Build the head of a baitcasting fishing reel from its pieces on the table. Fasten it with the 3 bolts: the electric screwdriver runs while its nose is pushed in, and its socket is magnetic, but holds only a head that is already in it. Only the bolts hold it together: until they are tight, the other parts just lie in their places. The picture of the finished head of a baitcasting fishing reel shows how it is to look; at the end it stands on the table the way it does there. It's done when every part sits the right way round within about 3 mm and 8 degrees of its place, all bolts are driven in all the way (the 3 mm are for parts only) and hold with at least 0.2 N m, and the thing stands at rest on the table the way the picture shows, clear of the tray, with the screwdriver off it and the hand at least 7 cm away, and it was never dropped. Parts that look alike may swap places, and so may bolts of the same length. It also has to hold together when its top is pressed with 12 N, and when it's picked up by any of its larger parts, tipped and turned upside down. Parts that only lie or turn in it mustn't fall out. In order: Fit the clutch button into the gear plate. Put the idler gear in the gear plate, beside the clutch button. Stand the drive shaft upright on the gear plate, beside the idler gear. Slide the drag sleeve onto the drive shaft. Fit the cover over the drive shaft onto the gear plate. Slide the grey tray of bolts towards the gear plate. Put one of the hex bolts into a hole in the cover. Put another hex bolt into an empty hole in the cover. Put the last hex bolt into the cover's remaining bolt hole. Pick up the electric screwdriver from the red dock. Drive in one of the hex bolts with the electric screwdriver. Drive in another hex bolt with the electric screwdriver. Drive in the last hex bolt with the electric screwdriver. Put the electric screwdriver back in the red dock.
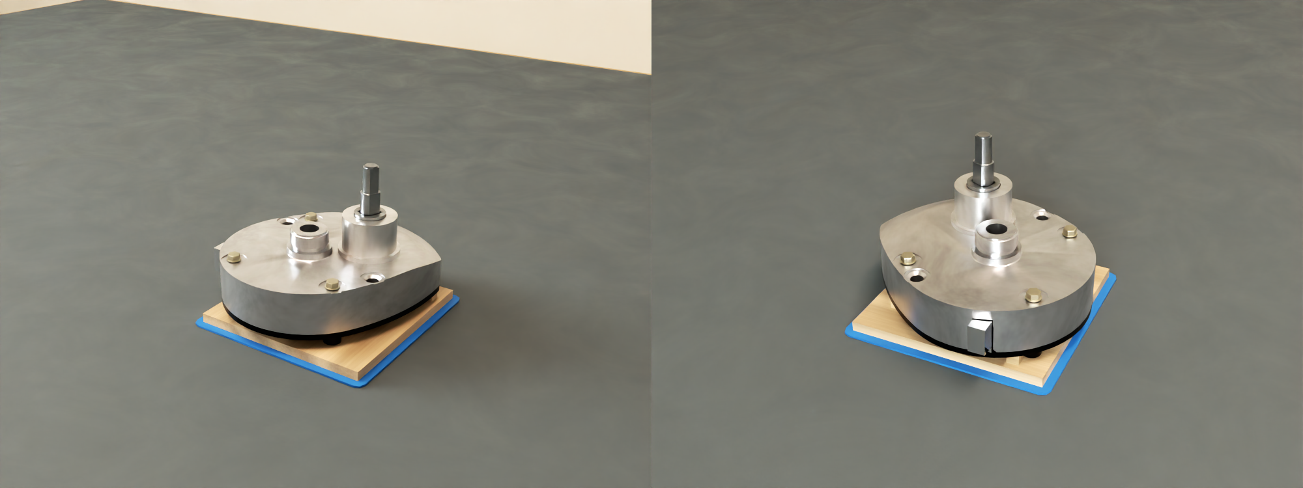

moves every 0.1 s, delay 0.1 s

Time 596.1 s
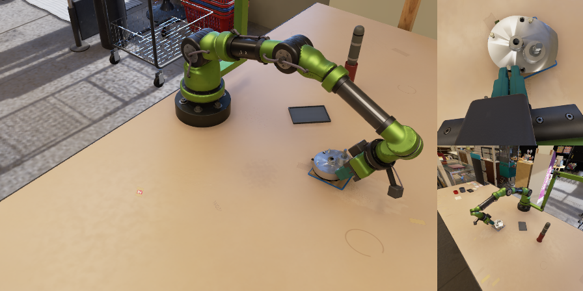C542 R578701449467584543577497564006e544632476

hold
hold
hold
hold
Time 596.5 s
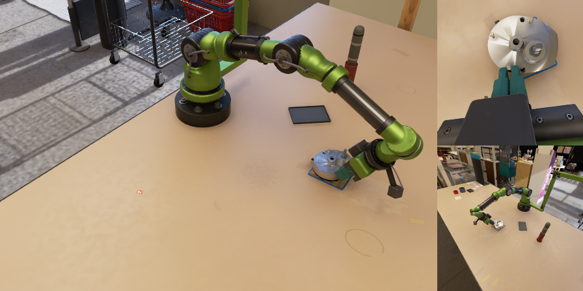C542 R578701449467584543577497564006e544632476

hold
hold
hold
hold
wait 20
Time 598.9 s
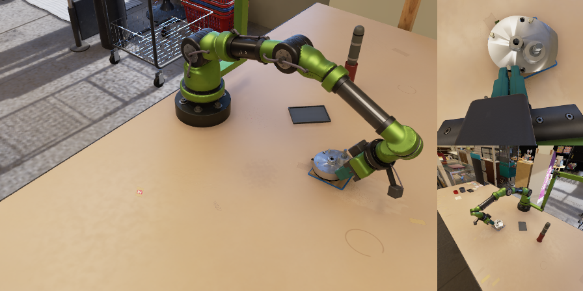C542 R578701449467584543577497564006e544632476

hold
hold
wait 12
R500500500500500500515
R500500500500500500509
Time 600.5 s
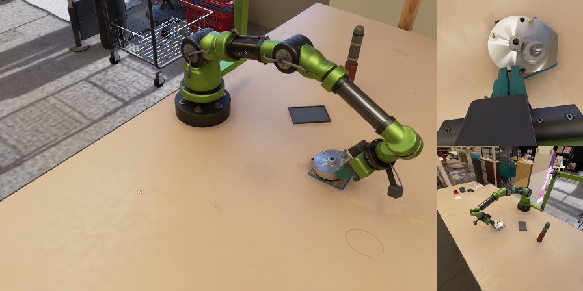C542 R578701449467584543577497564006e544632476

hold
hold
R500496500
R501487500
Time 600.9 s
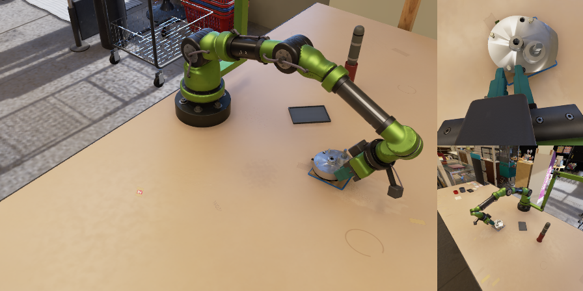C542 R578701449467584543577497564015e544632476

R502477500
R502469503500499500500
R504467511499495499540
R506470525498487498540
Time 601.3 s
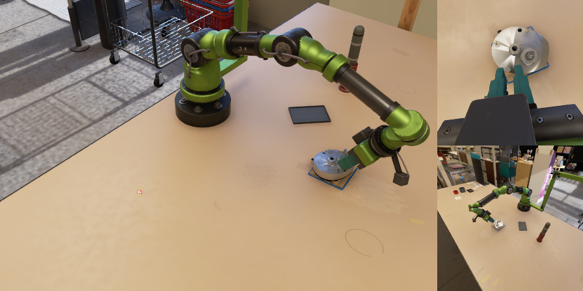C542 R579690450467584543576497565015e543628478

R507476536497480497540e497461529
R509480541496474495540
R509482542496471494540
R510484543496471494530
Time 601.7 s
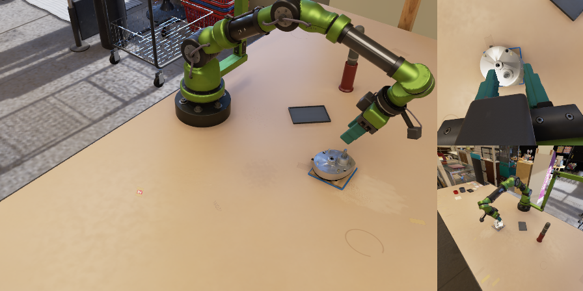C542 R583680466461588526550497587048e542612490

R511485543497471493500
R511485543498470493500
R511485543499470493500
R512485544500470492500
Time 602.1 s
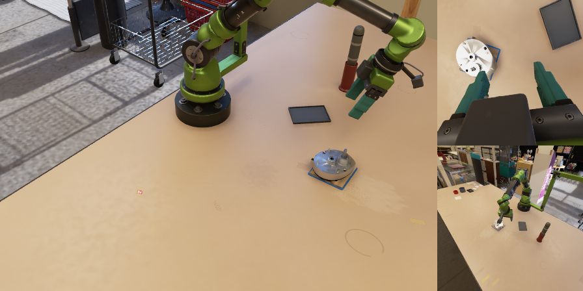C542 R588673485463593504506498600070e538600504

R512485544501470492500
R512484545502471493500
R512484545502471493500
R513485545503470493500e489491511
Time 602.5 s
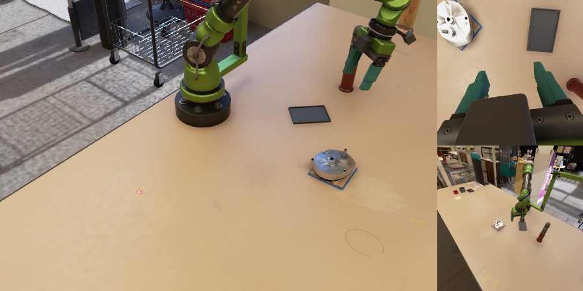C542 R593666504476597491460499592070e532592514

R512486546504470493500
R512485547505471494500
R513484549506471495500
R513484548507470495500
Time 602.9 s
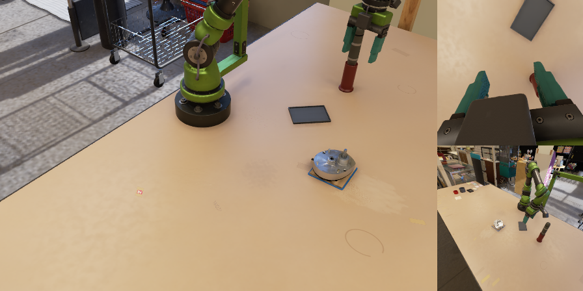C542 R599660525490599490424499565070e528589519

R512485547507471496500
R511486545506474497500
R509488541505479498500
R507491535504486499500
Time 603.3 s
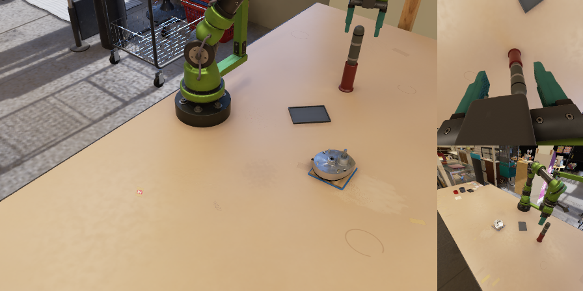C542 R604653546499600497404500527070e530590523

R506495528502492499500
R504503518
R502507510
R501505504501500500500
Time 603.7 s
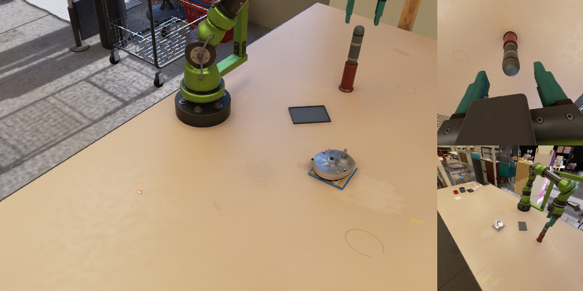C542 R606652556500600499401500517070e534592527

hold
hold
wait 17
R500501500500500500478
R500507500
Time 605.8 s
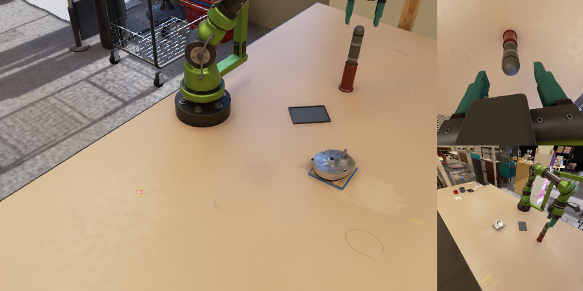C542 R606653557500600500401500517070e534593527

R500515500
R499522500
R499526500
R500525501e505504495
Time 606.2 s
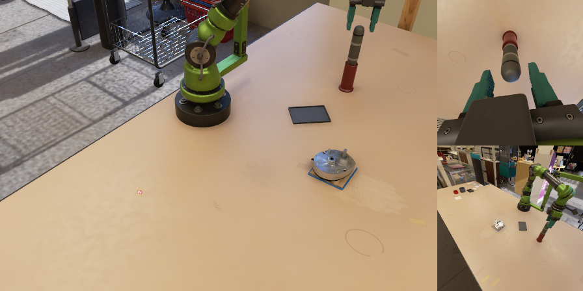C542 R606659557500600500401500517048e535593526

R501522500
R500517500
R500512500
R500507500
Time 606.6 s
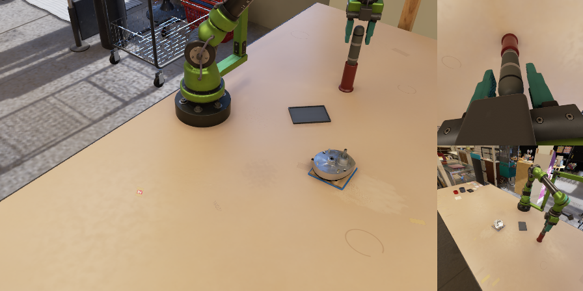C542 R606669557500600500401500517048e537595525

hold
R500500500
R500499500500500500460
R500499500500500500460
R500500500500500500460
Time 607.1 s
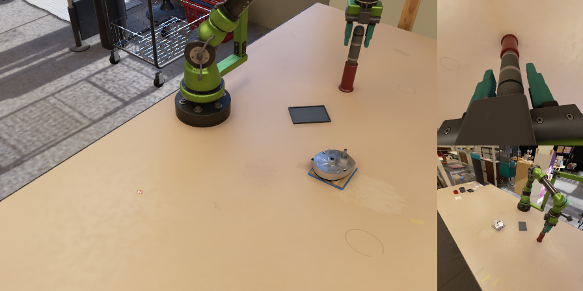C542 R606671557500600500401500517048e537595525

R500500500500500500460
hold
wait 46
R500497500
R500488500
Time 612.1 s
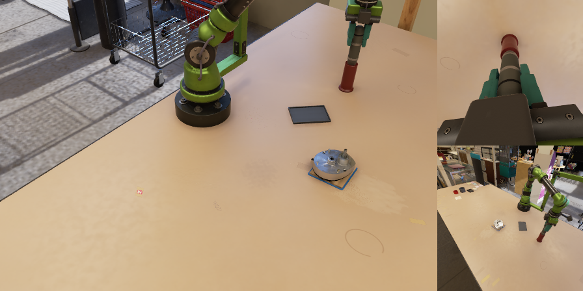C542 R606670557500600500401500517031e537595525

R500475500
R500464500
R501457500
R501452500
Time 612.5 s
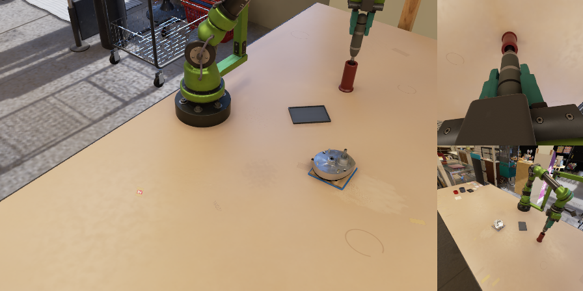C542 R606659557500600500401500517031e535593526

R499453493
R493465478
R487479463
R484491455
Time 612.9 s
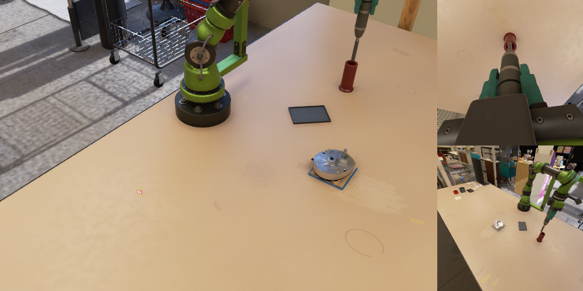C542 R604641550500600500401500517031e532591526

R483498452
R483502450
R483502451
R483503452
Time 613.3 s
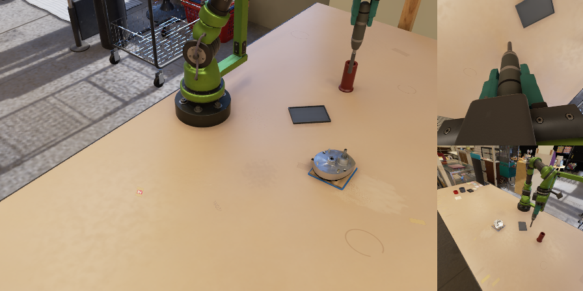C542 R596641529500600500401500517031e520585520

R482504452
R482504452
R483504452
R483504452
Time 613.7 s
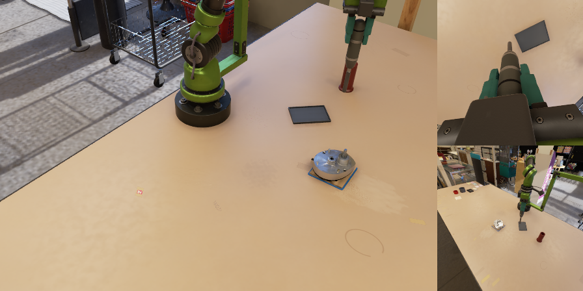C542 R588643508500600500401500517031e512582518

R483504452
R483505452
R483505452
R484507454
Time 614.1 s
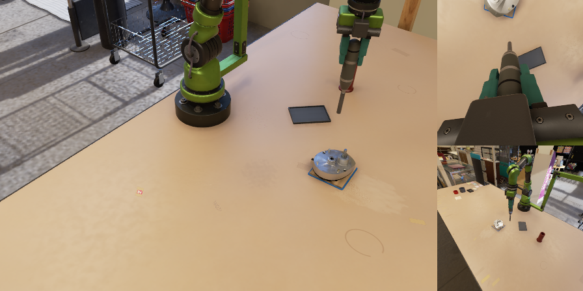C542 R581645486500600500401500517031e508582515

R486511460
R490516470
R494519481e500502489
R497519492
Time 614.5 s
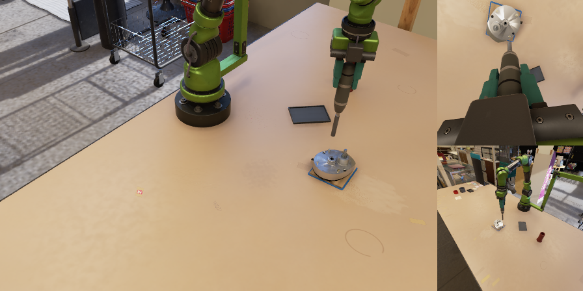C542 R575651471499600500401499517031e509583510

R499515498
R500508501
hold
hold
